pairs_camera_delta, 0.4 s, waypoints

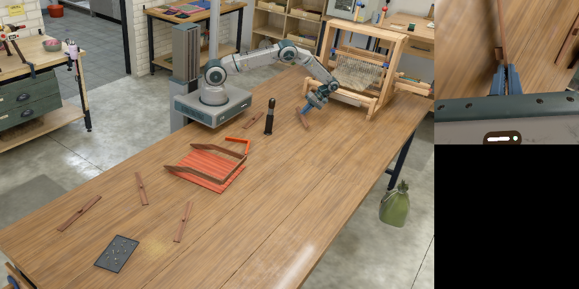R 495 -185 2237, -63 68 38, -77 -48 -42, 4. Base. Camera 1863, 4 -83 -55

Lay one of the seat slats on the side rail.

position x=-30 y=+30 z=-128 rotation rx=+5.7 ry=+1.3 rz=-25.9 grip=-1
